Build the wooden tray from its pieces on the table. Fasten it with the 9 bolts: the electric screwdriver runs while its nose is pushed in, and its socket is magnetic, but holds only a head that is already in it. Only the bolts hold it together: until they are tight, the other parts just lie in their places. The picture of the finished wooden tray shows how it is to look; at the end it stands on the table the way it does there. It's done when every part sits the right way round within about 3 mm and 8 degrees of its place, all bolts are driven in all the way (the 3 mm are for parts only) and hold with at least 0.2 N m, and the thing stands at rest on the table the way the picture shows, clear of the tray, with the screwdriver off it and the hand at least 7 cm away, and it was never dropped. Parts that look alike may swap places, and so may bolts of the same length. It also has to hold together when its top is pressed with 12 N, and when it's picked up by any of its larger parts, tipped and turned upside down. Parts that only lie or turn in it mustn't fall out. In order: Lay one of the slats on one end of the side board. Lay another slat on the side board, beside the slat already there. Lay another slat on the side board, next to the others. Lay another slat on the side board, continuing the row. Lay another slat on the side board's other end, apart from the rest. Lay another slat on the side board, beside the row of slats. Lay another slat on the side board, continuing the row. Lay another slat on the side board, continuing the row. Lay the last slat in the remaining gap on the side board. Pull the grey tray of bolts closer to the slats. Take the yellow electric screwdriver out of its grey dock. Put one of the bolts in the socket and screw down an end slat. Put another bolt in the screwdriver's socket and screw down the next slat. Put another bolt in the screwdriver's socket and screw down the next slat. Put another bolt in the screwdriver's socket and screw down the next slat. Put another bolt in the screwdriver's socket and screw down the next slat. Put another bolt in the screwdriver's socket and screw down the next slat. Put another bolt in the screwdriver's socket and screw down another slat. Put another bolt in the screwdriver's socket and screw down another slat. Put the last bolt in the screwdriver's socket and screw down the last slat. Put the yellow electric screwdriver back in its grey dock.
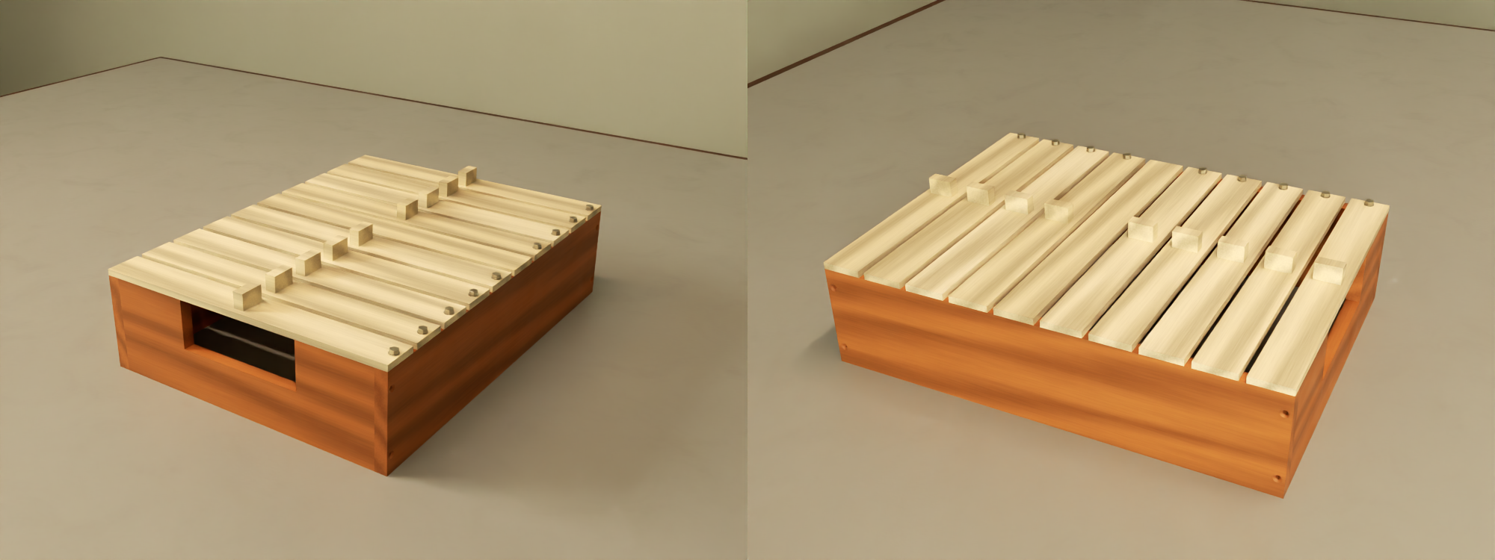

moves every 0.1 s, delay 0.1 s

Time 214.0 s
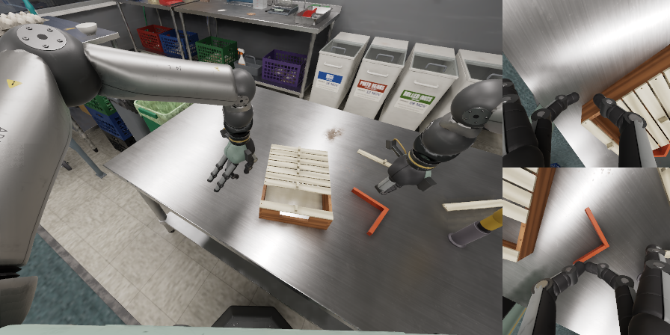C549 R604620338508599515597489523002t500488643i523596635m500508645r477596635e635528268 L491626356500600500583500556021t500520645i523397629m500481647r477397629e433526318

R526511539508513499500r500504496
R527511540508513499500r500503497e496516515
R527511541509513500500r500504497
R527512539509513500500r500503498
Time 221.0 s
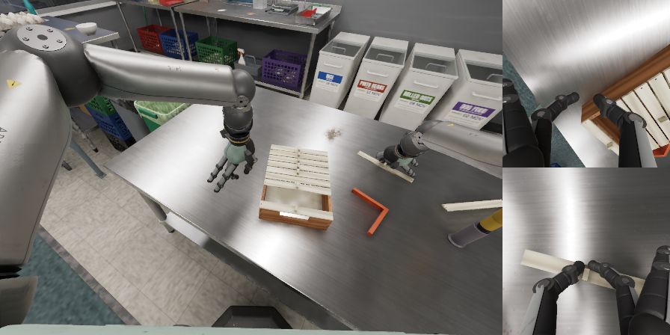C549 R644653391524586546588500453005t500488645i523601631m500511647r477603629e624555290 L491626355500600500583500556021t500520645i523397629m500481647r477397629e433526317

R482498467
R482498468
R482499468
R482499468
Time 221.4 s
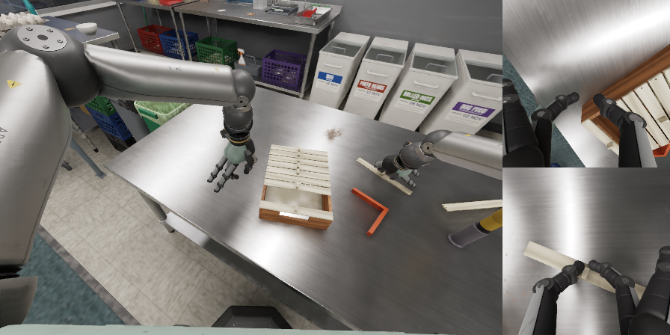C549 R636653378524585546588500453005t500488645i523602629m500511647r477603629e632553279 L491626355500600500583500556021t500520645i523397629m500481647r477397629e433526318

R485500472
R488499478
R492495487
R496491495
